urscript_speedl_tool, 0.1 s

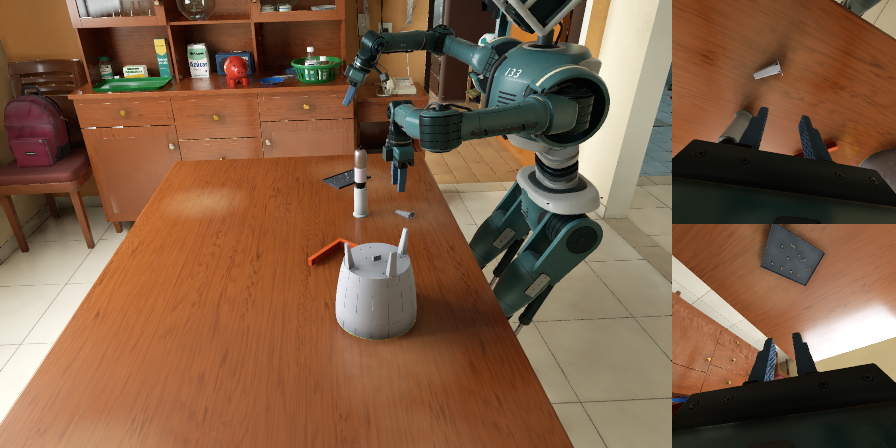R 28 447 1688, -41 91 11, -26 0 -97, 25. L 163 588 1303, 0 100 0, 21 0 -98, 44. Base. Camera 716, -1 48 88, 100 3 0

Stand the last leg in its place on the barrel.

speedl(in_tool([0.000, 0.000, 0.000, 0.00, 0.00, 0.00]), a=5) # right
rq_move(198) # right
speedl(in_tool([0.027, -0.056, 0.047, 0.00, -0.01, 1.12]), a=5) # left
rq_move(153) # left
set_base([0.000, 0.000, 0.00])
